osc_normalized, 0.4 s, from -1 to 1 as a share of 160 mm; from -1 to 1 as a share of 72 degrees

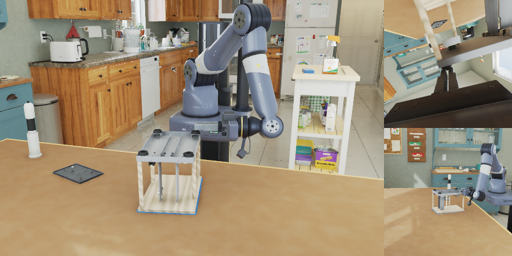R 404 94 183, 24 -97 1, 97 24 0, 6. Base. Camera 1422 395 484, -92 -29 -28, -30 95 0

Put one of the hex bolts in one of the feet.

[-0.004, -0.003, -0.010, 0.000, 0.000, 0.000, 1.00, 0.000, 0.000, 0.000]
